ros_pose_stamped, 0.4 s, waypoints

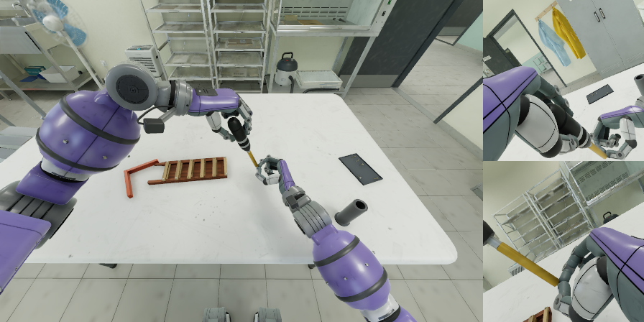R 493 -51 887, 47 82 -32, 88 -42 23, 0, tips 18 38 106, 20 50 108, 7 43 70, -10 41 62. L 472 5 1051, 10 -40 -91, -34 85 -41, 22, tips 15 -25 124, 24 -62 125, 6 -61 126, -10 -43 56. Base. Head 0 50. Camera 164 0 1308, 64 0 -77, 0 -100 0
right_pose: {position: {x: 0.4929, y: -0.0513, z: 0.8870}, orientation: {x: -0.648, y: -0.489, z: -0.538, w: 0.228}}
right_gripper: {position: 0.0000}
right_thumb: {thumb_x: 0.0176, thumb_y: 0.0383, thumb_z: 0.1061}
right_index: {index_x: 0.0200, index_y: 0.0504, index_z: 0.1080}
right_middle: {middle_x: 0.0067, middle_y: 0.0435, middle_z: 0.0699}
right_ring: {ring_x: -0.0099, ring_y: 0.0412, ring_z: 0.0617}
left_pose: {position: {x: 0.4717, y: 0.0052, z: 1.0512}, orientation: {x: -0.178, y: 0.961, z: -0.211, w: 0.015}}
left_gripper: {position: 0.0220}
left_thumb: {thumb_x: 0.0153, thumb_y: -0.0247, thumb_z: 0.1245}
left_index: {index_x: 0.0240, index_y: -0.0621, index_z: 0.1250}
left_middle: {middle_x: 0.0060, middle_y: -0.0613, middle_z: 0.1255}
left_ring: {ring_x: -0.0098, ring_y: -0.0431, ring_z: 0.0556}
base: {forward: 0.0000, left: 0.0000, turn_left: 0.000}
head: {pan: 0.000, tilt: 0.873}

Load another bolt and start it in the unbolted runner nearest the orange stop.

right_pose: {position: {x: 0.4939, y: -0.0458, z: 0.8885}, orientation: {x: -0.591, y: -0.452, z: -0.602, w: 0.292}}
right_thumb: {thumb_x: 0.0183, thumb_y: 0.0391, thumb_z: 0.1060}
right_index: {index_x: 0.0193, index_y: 0.0494, index_z: 0.1069}
right_middle: {middle_x: 0.0067, middle_y: 0.0435, middle_z: 0.0696}
right_ring: {ring_x: -0.0099, ring_y: 0.0412, ring_z: 0.0615}
left_pose: {position: {x: 0.4716, y: 0.0053, z: 1.0518}, orientation: {x: -0.178, y: 0.961, z: -0.212, w: 0.015}}
left_gripper: {position: 0.0068}
left_thumb: {thumb_x: 0.0164, thumb_y: -0.0468, thumb_z: 0.1184}
left_index: {index_x: 0.0223, index_y: -0.0529, index_z: 0.1219}
left_middle: {middle_x: 0.0055, middle_y: -0.0492, middle_z: 0.1200}
left_ring: {ring_x: -0.0098, ring_y: -0.0431, ring_z: 0.0557}
